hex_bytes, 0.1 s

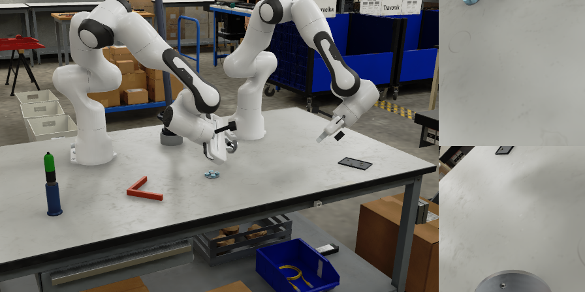R 43 630 1759, 76 51 39, 6 55 -84, 7. L 389 627 1827, -71 70 -10, 20 33 92, 7. Camera 749, 0 34 94, 100 -1 0

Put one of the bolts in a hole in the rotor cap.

7CB8117EB77473F7E5FFD76C85079679E7327BDE4D
